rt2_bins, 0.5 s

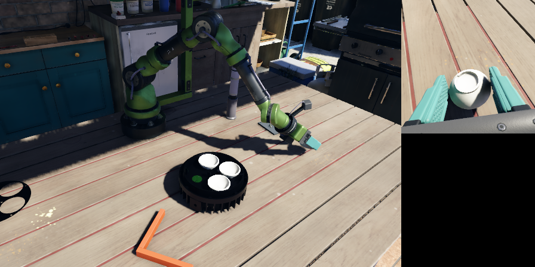R 456 396 50, 27 75 -60, 96 -25 12, 59. Camera 861 -393 590, -66 51 -55, 59 80 4

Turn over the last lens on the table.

0 128 99 129 63 111 160 107
